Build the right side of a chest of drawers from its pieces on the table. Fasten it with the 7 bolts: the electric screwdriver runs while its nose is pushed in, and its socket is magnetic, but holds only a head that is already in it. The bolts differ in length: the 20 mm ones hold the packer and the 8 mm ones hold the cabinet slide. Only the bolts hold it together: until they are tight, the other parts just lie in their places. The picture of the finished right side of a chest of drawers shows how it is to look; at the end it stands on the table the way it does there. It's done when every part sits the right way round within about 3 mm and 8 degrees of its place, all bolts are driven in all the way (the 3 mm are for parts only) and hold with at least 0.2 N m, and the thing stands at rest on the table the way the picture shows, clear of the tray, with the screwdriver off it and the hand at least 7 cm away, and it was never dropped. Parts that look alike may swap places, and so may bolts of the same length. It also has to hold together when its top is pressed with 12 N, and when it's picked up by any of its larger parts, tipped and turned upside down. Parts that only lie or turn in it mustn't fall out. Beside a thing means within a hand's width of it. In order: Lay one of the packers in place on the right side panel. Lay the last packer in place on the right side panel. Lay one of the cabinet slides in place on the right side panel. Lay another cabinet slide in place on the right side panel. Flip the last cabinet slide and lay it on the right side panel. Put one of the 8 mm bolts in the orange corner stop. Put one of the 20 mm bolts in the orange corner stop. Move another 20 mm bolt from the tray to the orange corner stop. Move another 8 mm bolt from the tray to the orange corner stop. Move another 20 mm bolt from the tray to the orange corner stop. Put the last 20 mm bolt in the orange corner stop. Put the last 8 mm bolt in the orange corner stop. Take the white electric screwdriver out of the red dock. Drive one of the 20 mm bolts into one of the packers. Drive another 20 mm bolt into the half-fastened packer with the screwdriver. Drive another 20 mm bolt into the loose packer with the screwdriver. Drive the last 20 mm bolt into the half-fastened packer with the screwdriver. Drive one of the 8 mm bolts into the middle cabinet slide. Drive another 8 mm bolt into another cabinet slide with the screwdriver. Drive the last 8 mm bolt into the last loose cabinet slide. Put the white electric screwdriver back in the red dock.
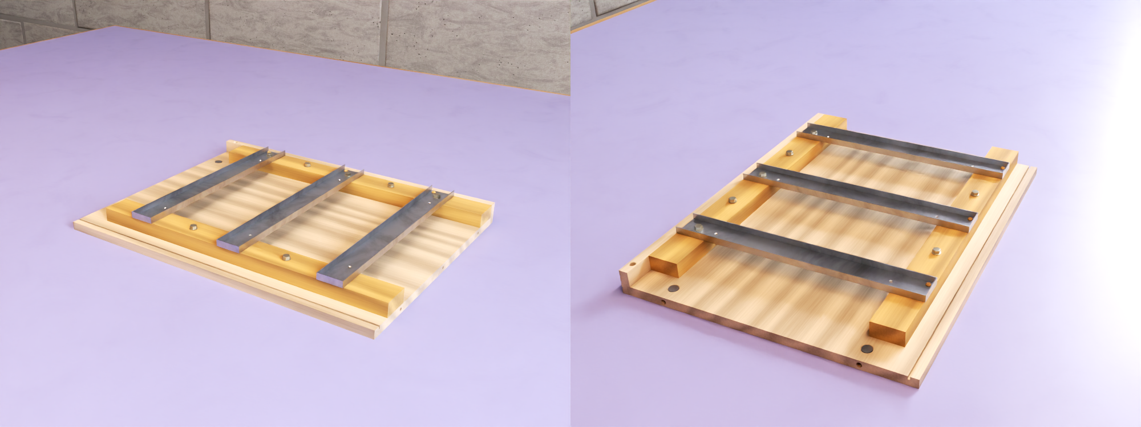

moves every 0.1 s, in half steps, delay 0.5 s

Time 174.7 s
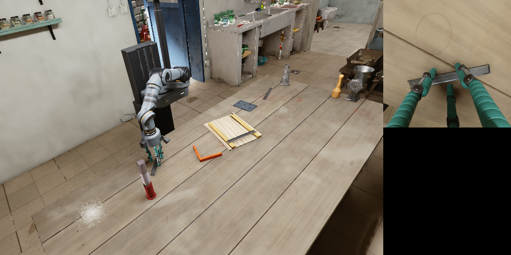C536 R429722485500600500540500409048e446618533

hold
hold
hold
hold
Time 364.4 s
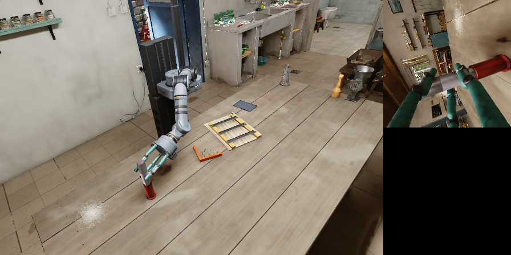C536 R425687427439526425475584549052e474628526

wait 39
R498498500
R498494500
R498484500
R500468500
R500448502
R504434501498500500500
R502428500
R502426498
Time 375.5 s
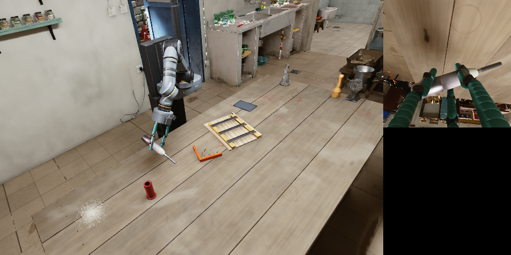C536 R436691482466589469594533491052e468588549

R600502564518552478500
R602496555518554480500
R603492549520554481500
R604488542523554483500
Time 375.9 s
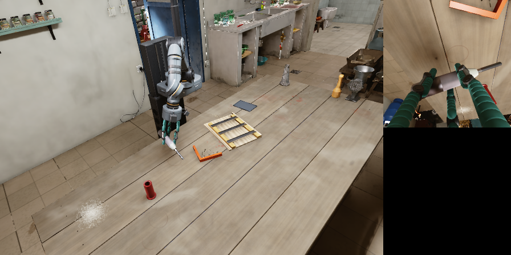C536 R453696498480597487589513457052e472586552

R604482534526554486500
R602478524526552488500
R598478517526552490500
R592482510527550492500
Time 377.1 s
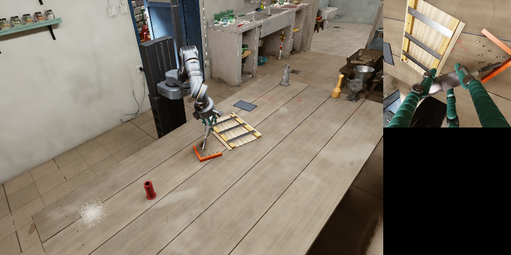C536 R511692516518591537510536407052e488598540

R500506500
hold
R498500500
hold
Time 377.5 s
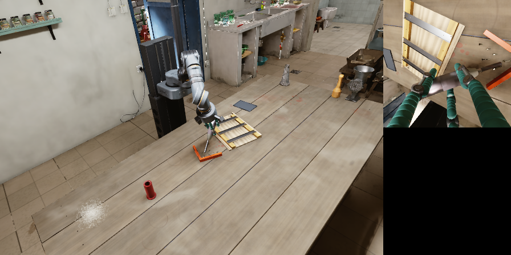C536 R512698516520590538508537407052e488602538

R500498500
hold
hold
hold
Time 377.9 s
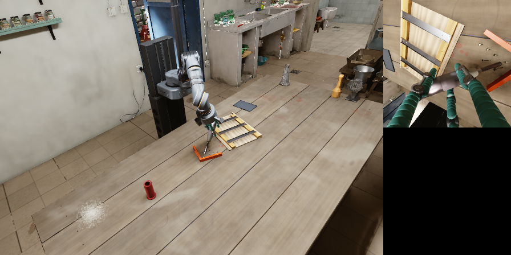C536 R512699516520590538508537407052e488602538

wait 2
R500500500
R500504500
R498506500
R498506500
R500506500
R500506500
R498496500
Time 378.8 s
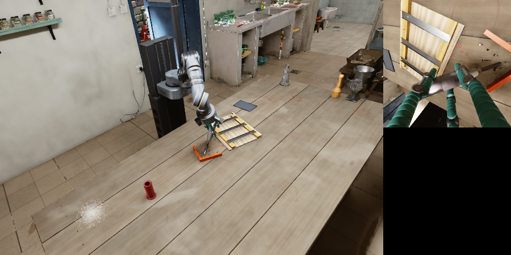C536 R512700516520590538508537407052e489602538

hold
hold
hold
hold
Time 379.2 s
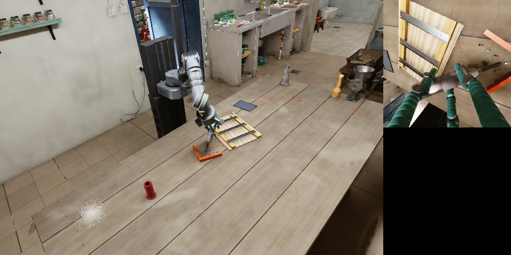C536 R512701516520591537508536407052e489603538

hold
hold
hold
hold
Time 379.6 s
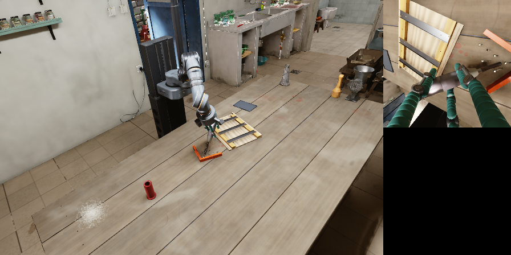C536 R512701516520590538508537407052e489603537

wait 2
R500498498
R501496496500502500500
R501496494
R500496490500504500500
R499496488
R497496488
R495498489
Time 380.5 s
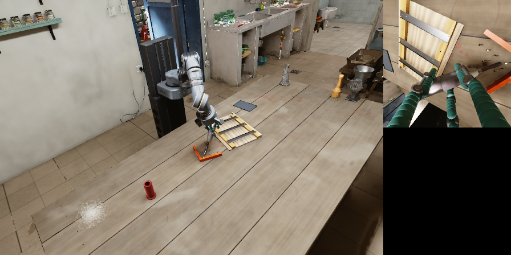C536 R512701516520590538508537407052e488603537

R493498487
R493498489
R494498493
hold
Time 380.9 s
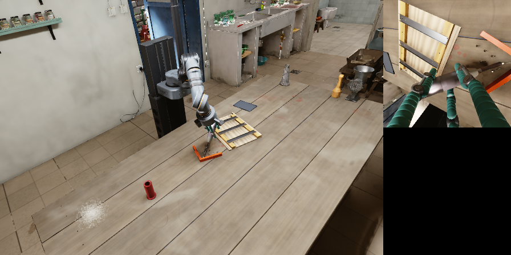C536 R512701513521590537506537407052e488604536

hold
hold
hold
hold
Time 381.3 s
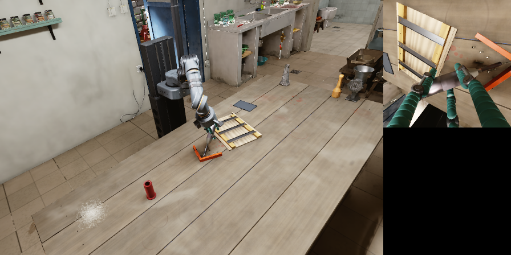C536 R511701511521590537506537407052e487606534

hold
hold
hold
hold
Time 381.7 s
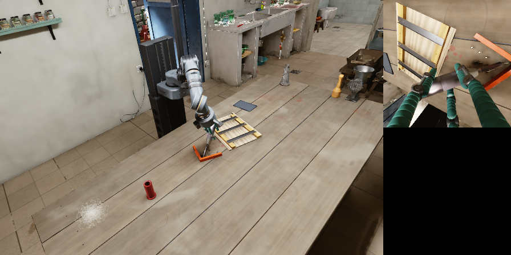C536 R511701511521590537506537407052e487606534

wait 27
R498496498
R497496497
R497498495
R496498493
R505498487500512500500
R518500482500524500500
R523500476498528500500
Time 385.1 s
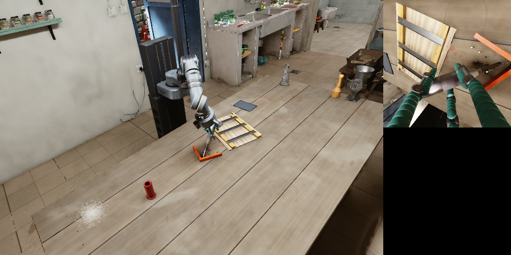C536 R510700511521590537506537407052e487606534

R525498474498530500500
R524498470498530500500
R522498470498530500500
R520498469498530500500
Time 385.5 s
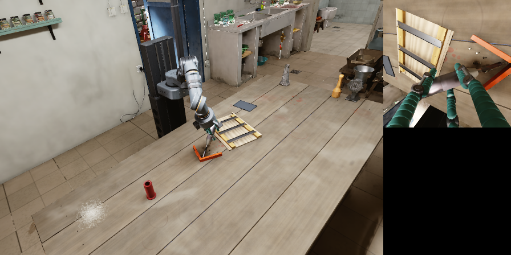C536 R512701508524590536498538407052e486607533

R519498467498530500500
R517498465498530500500
R515498466496530501500
R506500474497520503500
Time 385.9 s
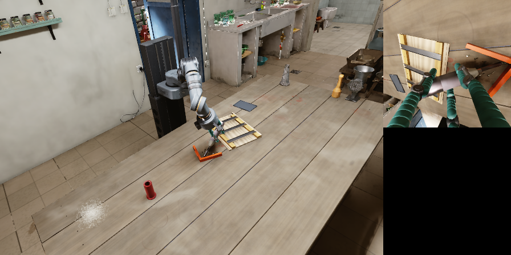C536 R518701502531590530477538410052e487609533

R497502486497506505500
R494506493494500508500
R493512495490498510500
R493508495492498510500
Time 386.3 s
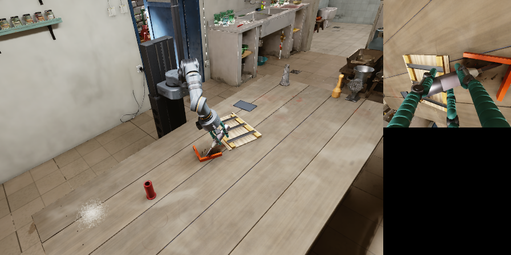C536 R522701495537590522457538418052e487610533

hold
hold
R488500494
hold
